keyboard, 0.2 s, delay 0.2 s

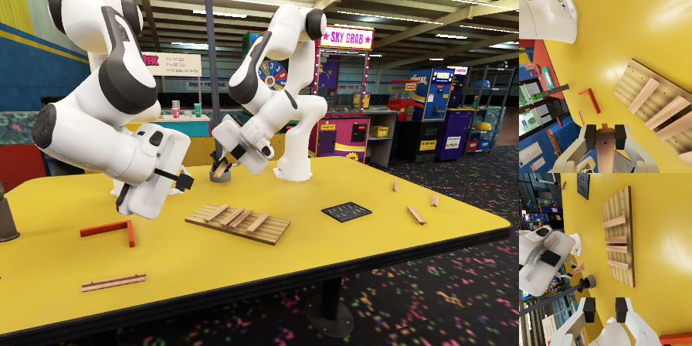R -183 208 577, 52 56 65, -34 83 -44, 22. L -104 219 801, -70 71 5, 71 70 -5, 20. Camera 401, 0 30 95, 100 -1 0

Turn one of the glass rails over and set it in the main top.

R> a20 f18 s18 k9 q10 j4 L> a13 f17 w12 k2 e5 l10 x20
